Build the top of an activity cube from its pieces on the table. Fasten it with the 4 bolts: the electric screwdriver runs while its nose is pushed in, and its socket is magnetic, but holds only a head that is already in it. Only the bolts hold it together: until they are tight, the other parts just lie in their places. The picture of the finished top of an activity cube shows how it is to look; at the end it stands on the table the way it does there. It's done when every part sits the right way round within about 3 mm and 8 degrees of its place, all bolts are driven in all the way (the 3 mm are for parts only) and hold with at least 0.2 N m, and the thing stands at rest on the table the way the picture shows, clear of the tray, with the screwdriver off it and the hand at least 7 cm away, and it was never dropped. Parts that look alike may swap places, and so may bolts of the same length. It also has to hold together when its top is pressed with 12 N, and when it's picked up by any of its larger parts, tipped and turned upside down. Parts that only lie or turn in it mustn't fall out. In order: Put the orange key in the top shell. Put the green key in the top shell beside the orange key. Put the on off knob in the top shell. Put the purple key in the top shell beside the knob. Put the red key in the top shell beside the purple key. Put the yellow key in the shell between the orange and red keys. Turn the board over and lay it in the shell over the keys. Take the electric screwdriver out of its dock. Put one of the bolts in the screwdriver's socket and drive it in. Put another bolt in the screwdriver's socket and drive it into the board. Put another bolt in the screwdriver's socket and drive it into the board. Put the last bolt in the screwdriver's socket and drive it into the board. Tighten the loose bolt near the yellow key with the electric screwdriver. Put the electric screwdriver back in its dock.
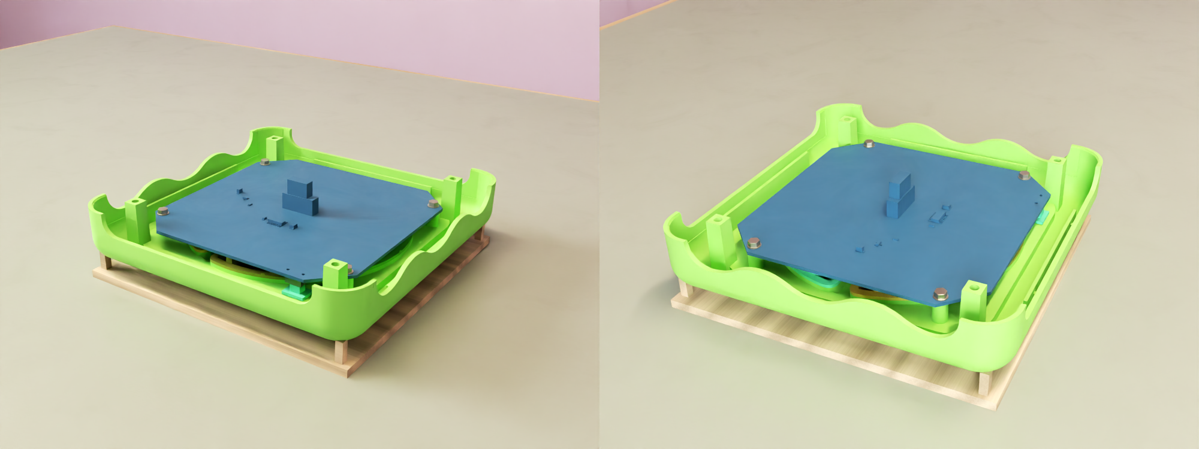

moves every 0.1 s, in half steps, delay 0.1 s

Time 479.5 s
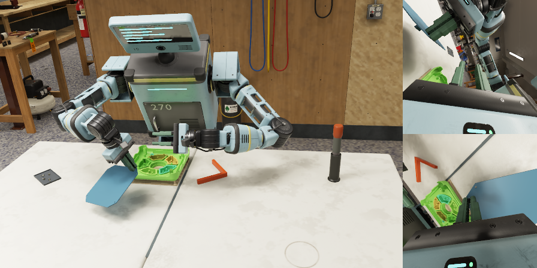C526 R428682569540590517448538424006e359647616 L446663587401501516507414550025e569677611

R487438530501522457500
R486438529503524457500
R486436529503522455500
R484440529503522455500
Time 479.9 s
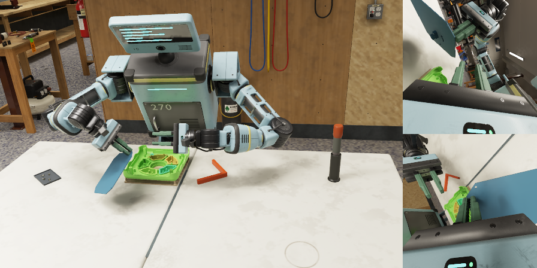C526 R425669575569572508450555433006e344651627 L446663587401501516507414550025e569677611

R485440531503520455500
R487440530505520453500
R488438528507518452500
R488438528507518452500
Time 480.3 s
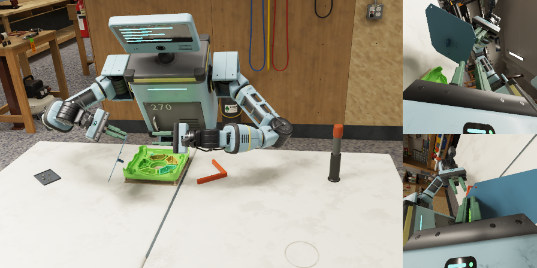C526 R422655582589545497462572442006e334657641 L446663587401501516507414550025e569677611

R494440527507516452500e471522559
R502444524505514455500
R511450518506512461500
R522462513505508469500
